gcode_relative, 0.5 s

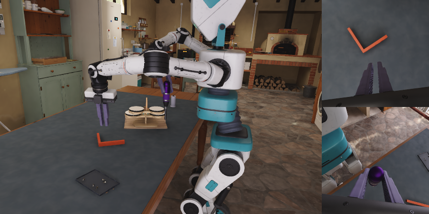R 289 117 1043, -41 45 -79, 74 67 0, 35. L 525 337 914, 4 -20 -98, -98 -18 0, 13. Base. Camera -5 1240 1311, 27 -92 -29, -96 -29 4

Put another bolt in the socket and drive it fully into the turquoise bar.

T1 G91 G1 X0.0 Y0.0 Z0.0 A0.0 B0.0 C0.0 S25.0
T2 G91 G1 X-16.9 Y109.7 Z-31.0 A4.9 B0.8 C-3.4 S12.7
